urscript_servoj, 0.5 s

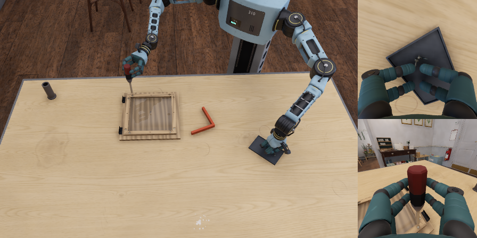R joints 54 72 -74 102 -25 -25 -164, 649 -344 963, 98 9 -16, 10 -100 0, 25, tips 18 -20 131, 19 21 130, -19 21 130, -19 -21 131. L joints 70 58 -89 68 86 -71 156, 518 427 761, 0 -1 -100, 82 -57 0, 6, tips 19 11 109, 19 -11 109, -19 -11 109, -19 12 109. Torso joints 655. Base. Camera 1363 443 1995, -49 -33 -81, -57 82 1
servoj([0.9488, 1.2578, -1.2843, 1.7829, -0.4352, -0.4358, -2.8644]) # right
rq_move(197) # right
set_thumb([0.018, -0.020, 0.131]) # right
set_index([0.019, 0.021, 0.130]) # right
set_middle([-0.019, 0.021, 0.130]) # right
set_ring([-0.019, -0.021, 0.131]) # right
servoj([1.2205, 1.0141, -1.5612, 1.1898, 1.5082, -1.2314, 2.7154]) # left
rq_move(241) # left
set_thumb([0.019, 0.011, 0.109]) # left
set_index([0.019, -0.011, 0.109]) # left
set_middle([-0.019, -0.011, 0.109]) # left
set_ring([-0.019, 0.012, 0.109]) # left
set_torso([0.655])
set_base([0.000, 0.000, 0.0000])

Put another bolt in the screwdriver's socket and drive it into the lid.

servoj([0.9505, 1.2550, -1.2853, 1.7813, -0.4316, -0.4369, -2.8679]) # right
rq_move(231) # right
set_thumb([0.018, 0.004, 0.121]) # right
set_index([0.020, -0.018, 0.106]) # right
set_middle([-0.019, -0.017, 0.108]) # right
set_ring([-0.018, 0.016, 0.110]) # right
servoj([1.1979, 1.0000, -1.5618, 1.1675, 1.5045, -1.2035, 2.7139]) # left
rq_move(240) # left
set_middle([-0.019, -0.012, 0.109]) # left
set_base([0.000, 0.000, -0.0001])
